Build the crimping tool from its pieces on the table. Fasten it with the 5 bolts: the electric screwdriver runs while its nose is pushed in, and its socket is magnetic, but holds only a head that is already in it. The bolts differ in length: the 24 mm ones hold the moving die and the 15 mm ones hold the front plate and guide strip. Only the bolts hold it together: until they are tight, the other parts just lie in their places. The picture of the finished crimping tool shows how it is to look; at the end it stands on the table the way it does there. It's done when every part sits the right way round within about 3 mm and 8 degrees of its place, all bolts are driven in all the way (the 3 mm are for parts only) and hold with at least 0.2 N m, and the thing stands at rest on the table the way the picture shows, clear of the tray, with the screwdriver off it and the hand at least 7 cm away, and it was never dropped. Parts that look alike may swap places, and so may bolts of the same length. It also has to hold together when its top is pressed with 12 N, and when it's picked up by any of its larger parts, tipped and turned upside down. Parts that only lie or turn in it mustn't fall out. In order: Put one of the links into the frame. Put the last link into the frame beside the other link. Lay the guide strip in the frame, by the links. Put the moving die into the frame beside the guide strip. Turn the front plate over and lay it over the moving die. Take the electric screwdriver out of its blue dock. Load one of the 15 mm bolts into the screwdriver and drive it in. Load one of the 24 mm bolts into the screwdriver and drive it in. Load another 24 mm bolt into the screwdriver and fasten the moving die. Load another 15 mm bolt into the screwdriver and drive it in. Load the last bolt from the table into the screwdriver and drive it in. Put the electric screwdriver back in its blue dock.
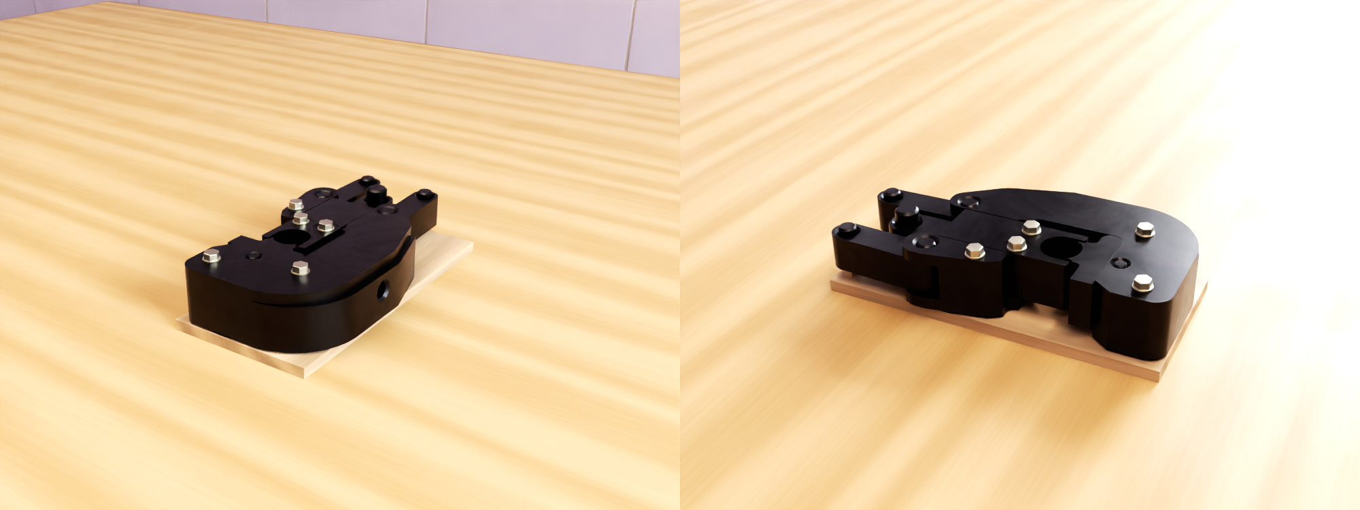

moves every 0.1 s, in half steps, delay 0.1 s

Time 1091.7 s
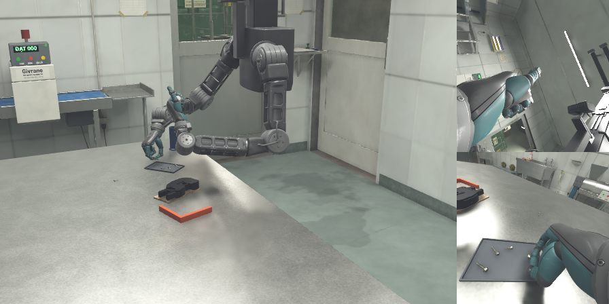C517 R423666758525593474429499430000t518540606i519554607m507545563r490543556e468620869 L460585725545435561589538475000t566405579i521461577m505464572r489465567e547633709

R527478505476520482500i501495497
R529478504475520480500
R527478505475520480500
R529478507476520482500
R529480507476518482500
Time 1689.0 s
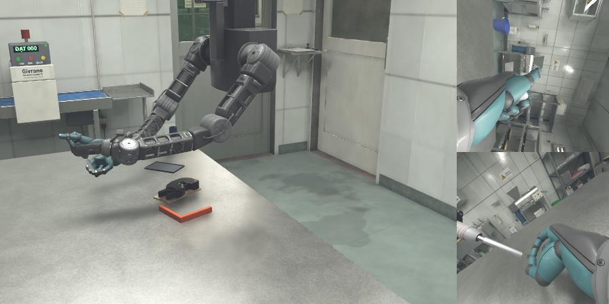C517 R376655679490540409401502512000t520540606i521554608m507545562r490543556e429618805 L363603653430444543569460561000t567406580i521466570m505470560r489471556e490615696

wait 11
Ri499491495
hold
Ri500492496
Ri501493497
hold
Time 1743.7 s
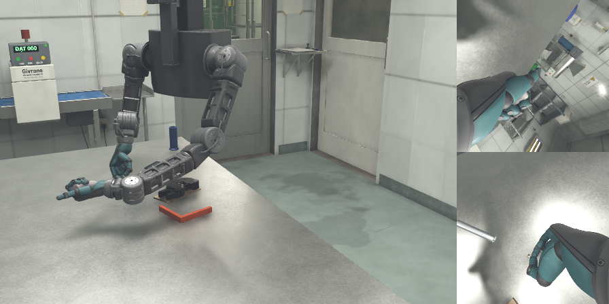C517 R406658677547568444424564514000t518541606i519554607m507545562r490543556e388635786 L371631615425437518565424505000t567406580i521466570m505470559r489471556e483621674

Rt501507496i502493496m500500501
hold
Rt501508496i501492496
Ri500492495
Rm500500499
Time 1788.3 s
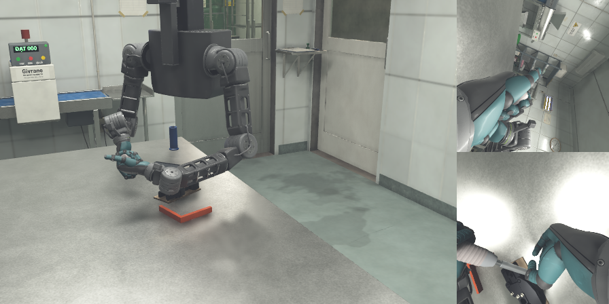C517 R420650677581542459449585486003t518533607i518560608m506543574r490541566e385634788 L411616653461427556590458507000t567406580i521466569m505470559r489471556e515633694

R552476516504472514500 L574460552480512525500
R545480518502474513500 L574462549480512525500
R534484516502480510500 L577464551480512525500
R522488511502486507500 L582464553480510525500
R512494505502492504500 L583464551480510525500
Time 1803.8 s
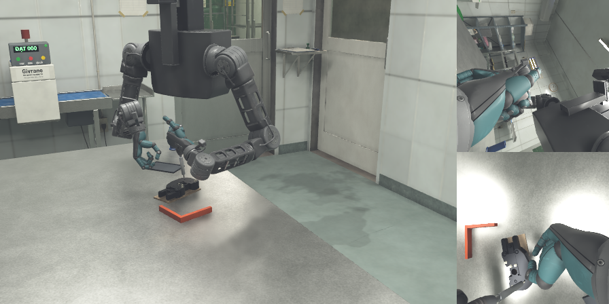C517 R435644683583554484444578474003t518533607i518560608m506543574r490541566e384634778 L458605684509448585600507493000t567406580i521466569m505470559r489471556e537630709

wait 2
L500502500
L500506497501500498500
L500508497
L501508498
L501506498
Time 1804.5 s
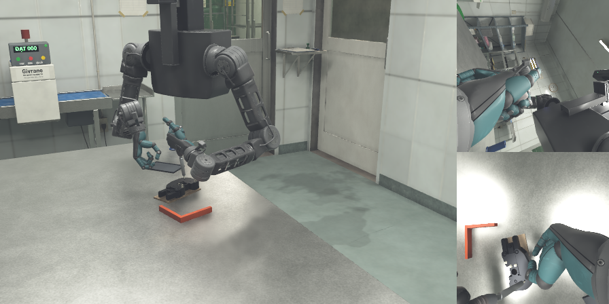C517 R435644683583554484444578474003t518533607i518560608m506543574r490541566e384634778 L458606684509447584600506493000t567406580i521466569m505470559r489471556e537630709

L500504500
L500504500
hold
L501502498
hold
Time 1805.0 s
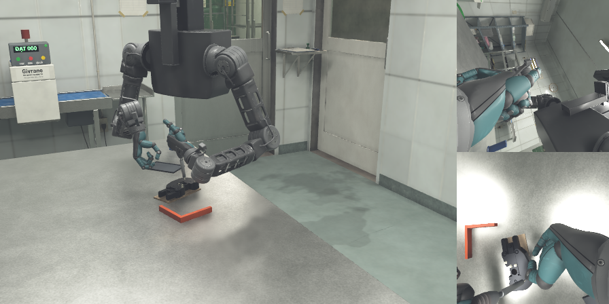C517 R435644683583554484444578474003t518533607i518560608m506543574r490541566e384634778 L458607684509447584600506493000t567406580i521466569m505470559r489471556e537630709

L500500497
L497500497
L498502499497500500500
L500500503494500500500
L502500513490500502500
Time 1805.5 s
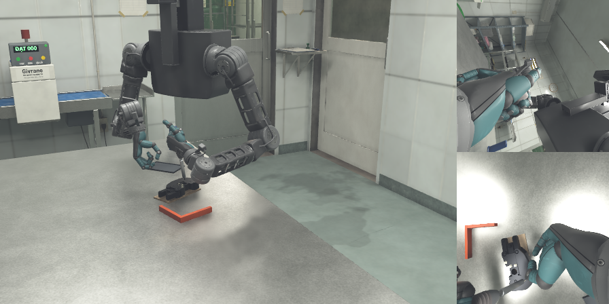C517 R435644683583554484444578474003t518533607i518560608m506543574r490541566e384634778 L458608683509447585600506493000t567406580i521466569m505470559r489471556e537630709

L506498524486500504500r500498496
L508498533480500504500
L507500541478500504500
L507502543478500504500
L510504543476500506500
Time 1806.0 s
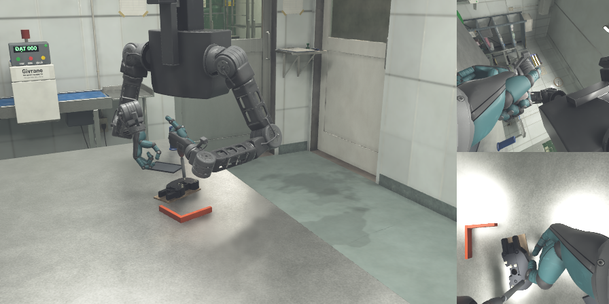C517 R435644683583554484444578474003t518533607i518560608m506543574r490541566e384634778 L459608691510459591599508492000t567406580i521466569m505470559r489471556e540629711

L508502539476500506500
L505502534479500503500
L505502525485500502500
L505500518487500502500
L504500511
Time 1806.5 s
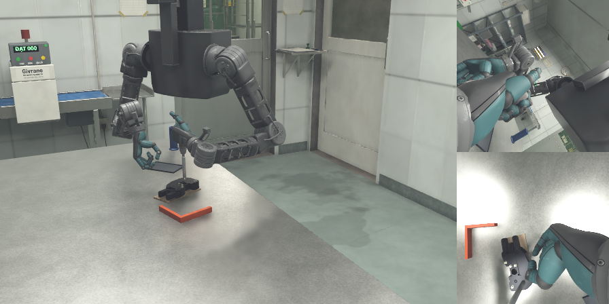C517 R435644683583554484444578474003t518533607i518560608m506543574r490541566e384634778 L462610701511477597599510491000t567406580i521466569m505470559r489471556e544627716

hold
hold
hold
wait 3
L501498498497500500500
hold
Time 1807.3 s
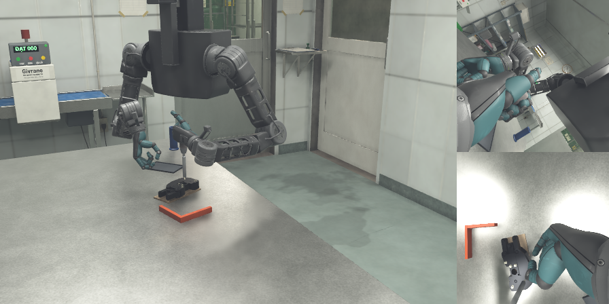C517 R435644683583554484444578474003t518533607i518560608m506543574r490541566e384634778 L462610702512479597599510490000t567406580i521466569m505470559r489471556e544627716

hold
Li501499496
hold
hold
hold
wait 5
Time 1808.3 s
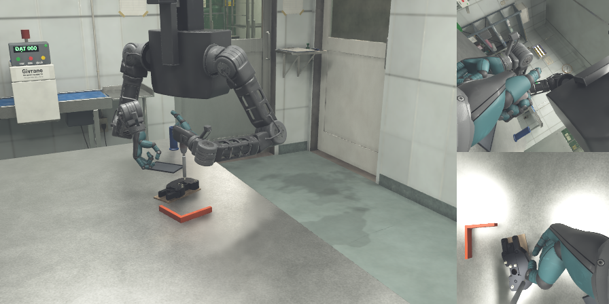C517 R435644683583554484444578474003t518533607i518560608m506543574r490541566e384634778 L462610702512479597599510490000t567406580i522466569m505470559r489471556e544627716

hold
hold
hold
hold
hold
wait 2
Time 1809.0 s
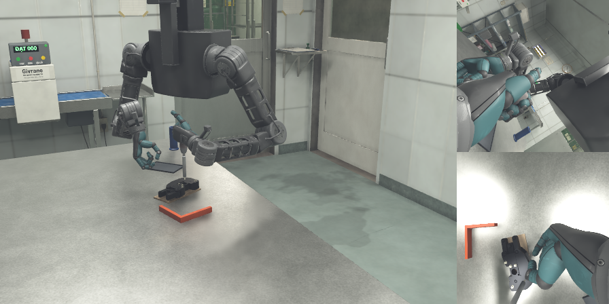C517 R435644683583554484444578474003t518533607i518560608m506543574r490541566e384634778 L462610702512479597599510490000t567406580i522466569m505470559r489471556e544627716

hold
hold
hold
hold
hold
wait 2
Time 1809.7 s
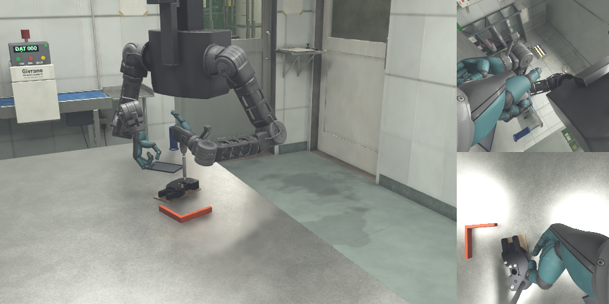C517 R435644683583554484444578474003t518533607i518560608m506543574r490541566e384634778 L462610702512479597599510490000t567406580i522466569m505470559r489471556e544627716

hold
hold
hold
hold
hold
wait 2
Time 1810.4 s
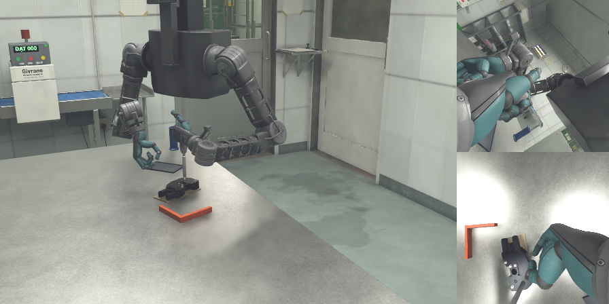C517 R435644683583554484444578474003t518533607i518560608m506543574r490541566e384634778 L462610702512479597599510490000t567406580i522466569m505470559r489471556e544627716

hold
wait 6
L500500500
L499504502
L500508503
L500508503
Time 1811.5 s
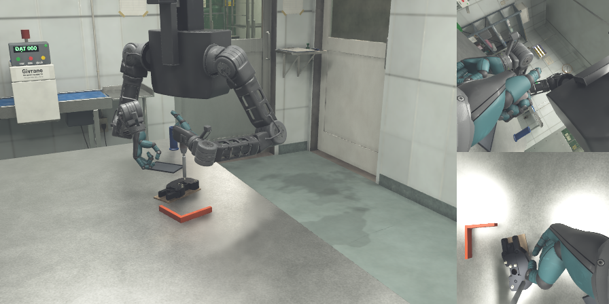C517 R435644683583554484444578474003t518533607i518560608m506543574r490541566e384634778 L462610703512479597599510490000t567406580i522466569m505470559r489471556e544627716

L502506504
L502506504
L500508503
L500506503
R500500500
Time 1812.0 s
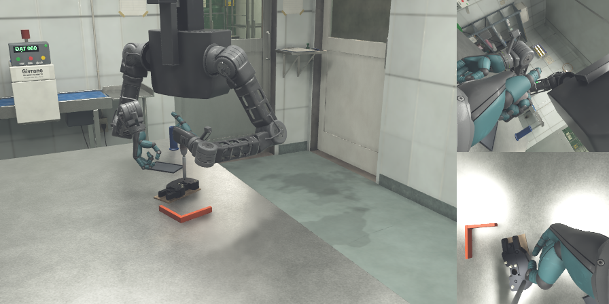C517 R435644683583554484444578474003t518533607i518560608m506543574r490541566e384634778 L462612703512480597599511490000t567406580i522466569m505470559r489471555e544627717

L502504501
L500506500
hold
hold
L500506500
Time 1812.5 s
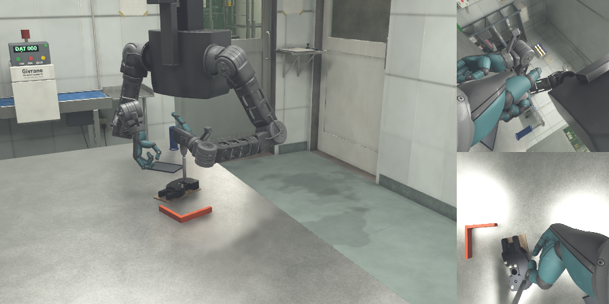C517 R435644683583554484444578474003t518533607i518560608m506543574r490541566e384634778 L462612704512481597599511490000t567406580i522466569m505470559r489471555e545627717

hold
hold
hold
hold
L501506498
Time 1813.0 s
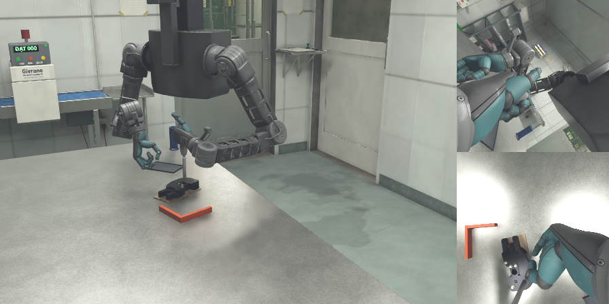C517 R435644683583554484444578474003t518533607i518560608m506543574r490541566e384634778 L462612704512481598599511490000t567406580i522466569m505470559r489471555e545627717

hold
L500504500
hold
hold
hold
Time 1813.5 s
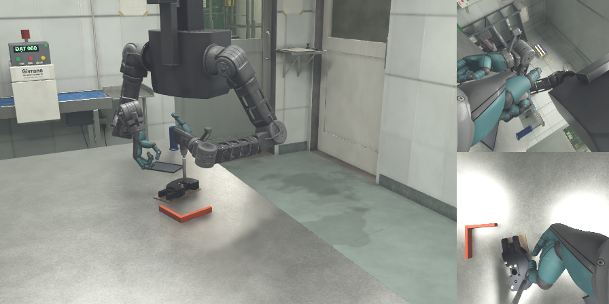C517 R435644683583554484444578474003t518533607i518560608m506543574r490541566e384634778 L462613704512481597599511490000t567406580i522466569m505470559r489471555e545627717

hold
L500506500
hold
hold
hold
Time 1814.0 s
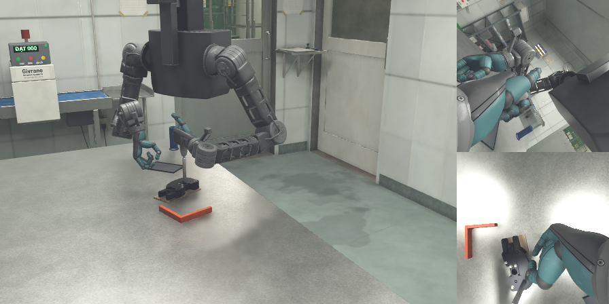C517 R435644683583554484444578474003t518533607i518560608m506543574r490541566e384634778 L462613704512481597599511490000t567406580i522466569m505470559r489471555e544627717

hold
hold
hold
hold
L500506500
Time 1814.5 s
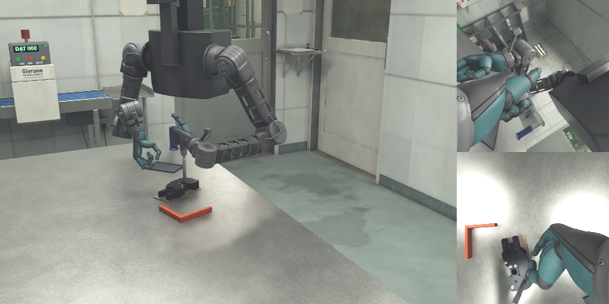C517 R435644683583554484444578474003t518533607i518560608m506543574r490541566e384634778 L462613704512481597599511490000t567406580i522466569m505470559r489471555e544627717

hold
hold
hold
hold
hold
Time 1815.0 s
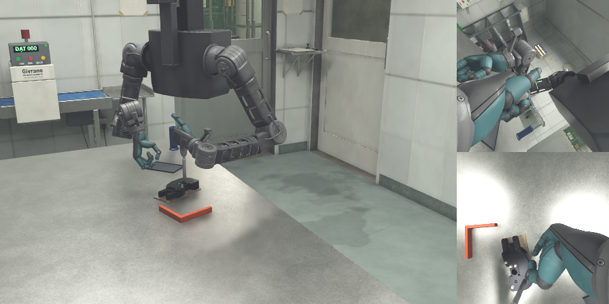C517 R435644683583554483444578474003t518533607i518560608m506543574r490541566e384634778 L462613704511481598599511491000t567406580i522466569m505470560r489471556e544627717

hold
hold
hold
hold
Le553464443
hold
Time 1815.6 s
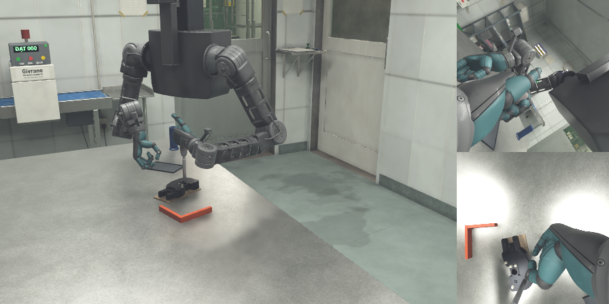C517 R435644683583554484444578474003t518533607i518560608m506543574r490541566e384634778 L462613704512481597599511490000t567406580i522466569m505470559r489472555e544627717

Lr499497496
hold
hold
Li500500495
hold
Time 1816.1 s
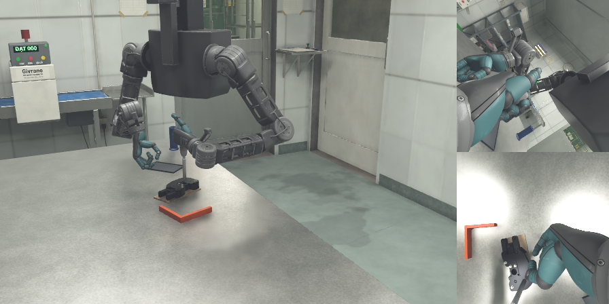C517 R435644683583554484444578474003t518533607i518560608m506543574r490541566e384633778 L462613704511481598599511491000t567406580i522466569m505470559r489471555e551622709

hold
hold
hold
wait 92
L501502498
L501496496
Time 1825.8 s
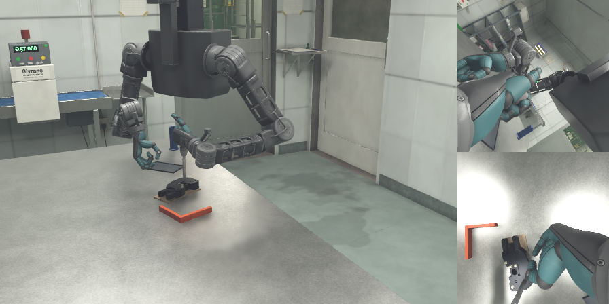C517 R435644683583554484444578474003t518533607i518560608m506543574r490541566e384633778 L462613704512481598599511490000t568406580i522466569m505470559r489472555e551622709

L501486496
L498470496
L498450496
L498430496
L498414499
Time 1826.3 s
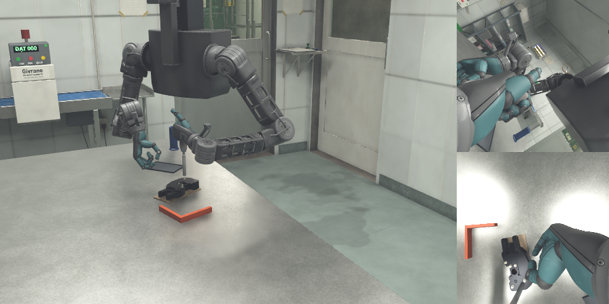C517 R435644683583554484444578474003t518533607i518560608m506543574r490541566e384634778 L462605703512480597599510490000t567406580i522467569m505470559r488472555e552621707

L500408503
L500414506
L500436503
L500458500
L500480500
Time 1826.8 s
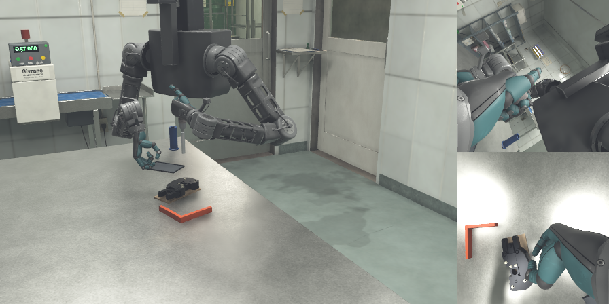C517 R435644683583554483444578474003t518533607i518560608m506543574r490541566e384633778 L462585703512480597599510490000t567406580i522467569m505470559r488472555e552620703

hold
hold
hold
L500500500500500500500
hold
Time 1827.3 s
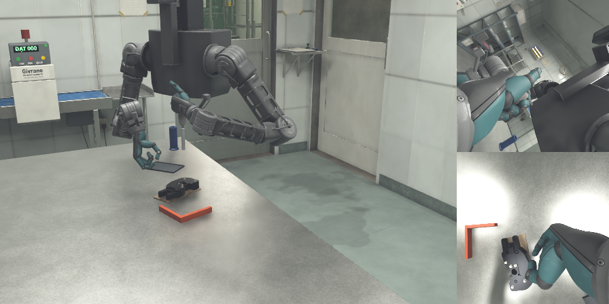C517 R435644683583554484444578474003t518533607i518560608m506543574r490541566e384633778 L462582703512479597599510490000t567406580i522467569m505470559r488472555e552620702

hold
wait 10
R500498500e491498498
R501484498498500499500e479494487
R501466496e470490477
R500442497e475488465
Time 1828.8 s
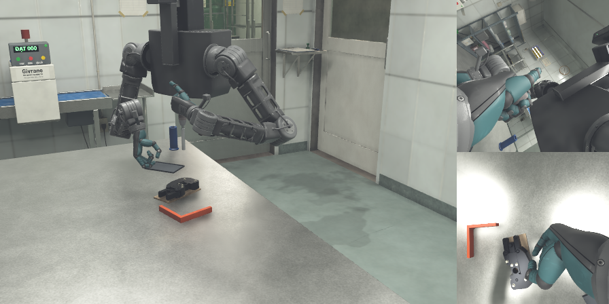C517 R435641682583553483444579474003t518533607i518560608m506543574r490541566e380632775 L462583703512479597599510490000t567406580i522467569m505470559r488472555e552620703

R501422498e469480454
R500414500e464474447
R499418502e458468445
R497436503e457468452
R497458503e462472464
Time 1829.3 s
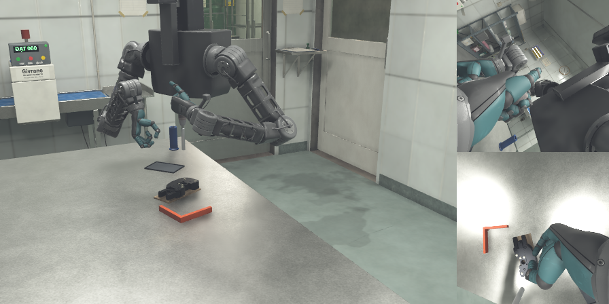C517 R435620683583554483444578474003t518533607i518560608m506543574r490541566e370625762 L462583703512479597599510490000t567406580i522467569m505470559r488472555e552620703

R499478502
hold
R503500500500498500500
hold
R500500500
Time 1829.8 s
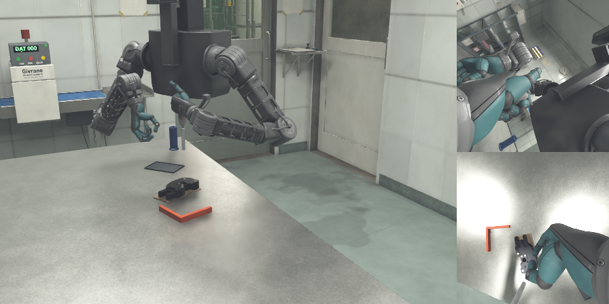C517 R435617683583554483444578473003t518533607i518560608m506543574r490541566e368623760 L462583703512479597599510490000t567406580i522467569m505470559r488472555e552620702

hold
hold
B498501497
B495503489
R500500500 B490506477
B485509465
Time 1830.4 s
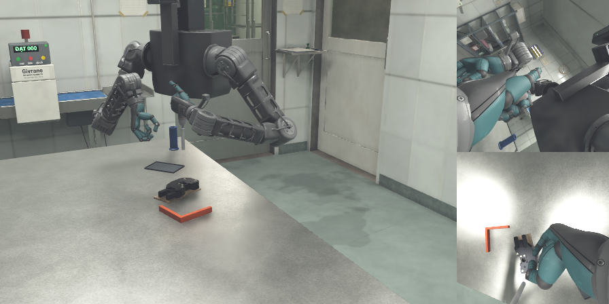C517 R435617684582554482443578475003t518533607i518560608m506543574r490541566e369623762 L462583704514479597599510488000t567406580i522467569m505470559r488472555e553620702

B480511455
B475513446
B470514438
B466514432
B463514427
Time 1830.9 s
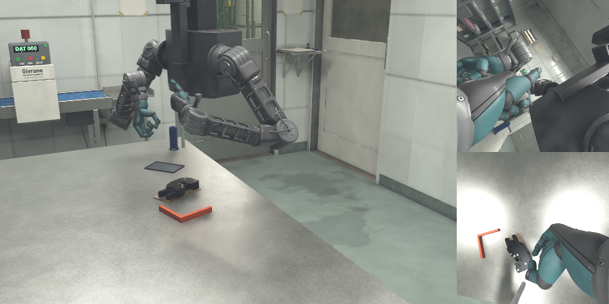C517 R434617699576554464439578488003t518533607i518560608m506543574r490541566e387623790 L465583712535479591594510466000t567406580i522467569m505470559r488472555e552621689

B460512424
B459509423
Lr500497496 B459507423
B460505425
B462503429
